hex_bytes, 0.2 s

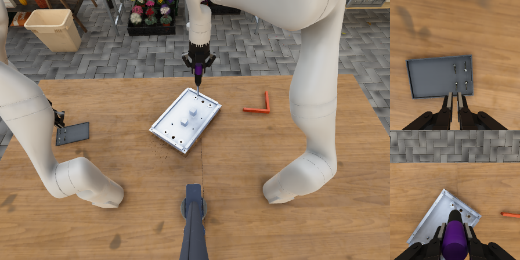R 15 576 615, -1 100 2, 100 1 3, 31. L -622 746 449, 1 100 0, -98 1 -18, 8. Camera 808, 0 87 49, 100 0 0

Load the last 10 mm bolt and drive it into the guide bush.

800801800800800800FE87FD8188917E78027C0E4F
